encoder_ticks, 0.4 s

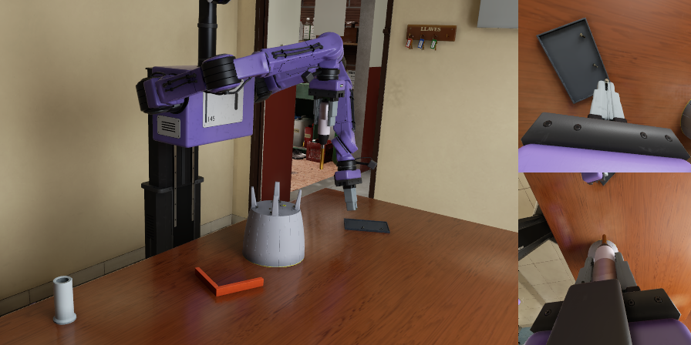R joints 107 8 95 74 59 126 112, 499 35 377, 1 -1 -100, 100 2 1, 35. L joints 121 27 22 106 84 24 65, 526 207 74, 29 -12 -95, -2 -99 13, 3. Torso joints 771. Base. Camera 1288 -1297 619, -59 77 -26, 79 62 4
3264,2138,3126,2888,2721,3485,3324,35,3419,2359,2293,3256,2998,2316,2786,3,771,0,0,2048

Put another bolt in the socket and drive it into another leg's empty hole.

3265,2138,3126,2889,2721,3486,3324,25,3368,2523,2383,3344,2467,2295,3053,5,771,0,0,2048
